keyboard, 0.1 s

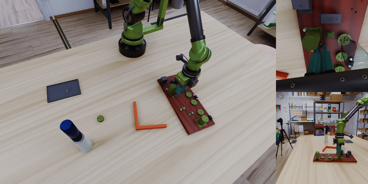R 234 540 383, -3 100 -4, 86 5 51, 5. Camera 588, 6 83 56, 100 -7 0

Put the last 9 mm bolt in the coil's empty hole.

> f2
